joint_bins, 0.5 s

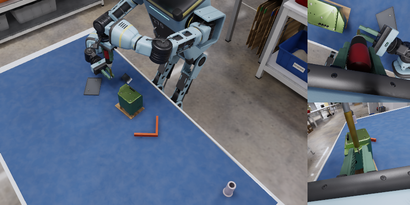R joints 62 29 -57 81 -48 51 -87, 500 -2 170, -4 99 -12, 100 4 0, 16. L joints 118 11 -85 81 -83 98 83, 500 7 327, 0 0 -100, 21 -98 0, 37. Torso joints 460. Base. Camera 1017 1021 1329, -40 -48 -78, -78 63 1

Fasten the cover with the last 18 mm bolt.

128 130 129 129 129 129 128 32 129 128 128 127 128 129 128 64 128 128 128 128
